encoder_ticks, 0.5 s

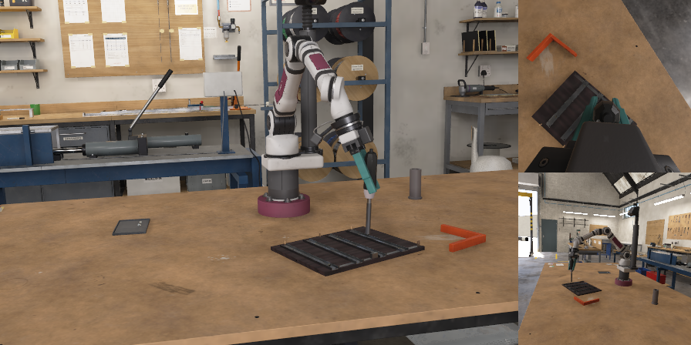R joints -2 38 79 8 60 -84, 523 96 180, 21 32 -92, 83 -56 0, 27. Camera 1698 -378 447, -97 17 -18, 18 98 -3
2024,2483,2950,2136,2731,1097,27

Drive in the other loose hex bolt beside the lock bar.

2116,2506,2929,2136,2655,1266,0
